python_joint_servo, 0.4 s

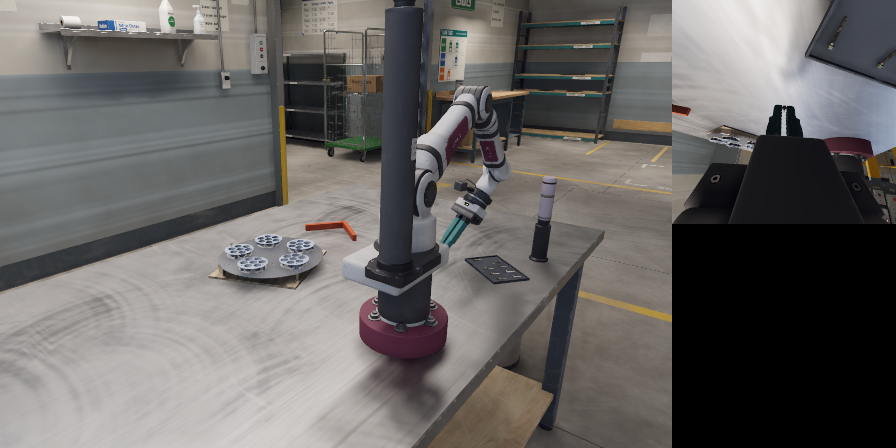R joints 86 59 79 -7 91 -10, 104 -353 43, 30 53 -79, -90 42 -6, 6. Camera -425 704 510, 61 -72 -33, -77 -64 -1
arm.servo_j([1.506, 1.022, 1.374, -0.119, 1.587, -0.172])
arm.gripper.move(0.006)

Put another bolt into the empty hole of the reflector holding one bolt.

arm.servo_j([1.330, 0.883, 1.548, 0.002, 1.465, -0.535])
arm.gripper.move(0.003)
